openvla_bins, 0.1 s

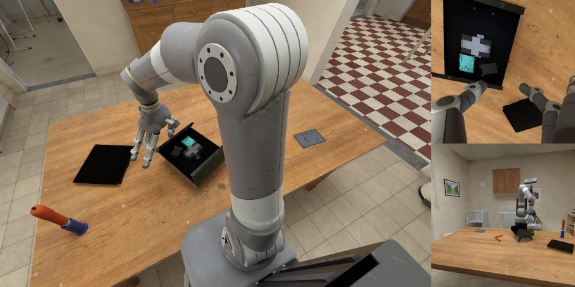R -211 -11 719, -1 62 78, -51 67 -54, 65, tips 0 -45 176, 30 125 157, 0 43 178, -30 125 157. Base. Camera 774, 0 -62 -79

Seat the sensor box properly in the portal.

136 128 139 129 123 123 110 128 128 128 128 128 128 128 128 128 128 128 128 128 128 128
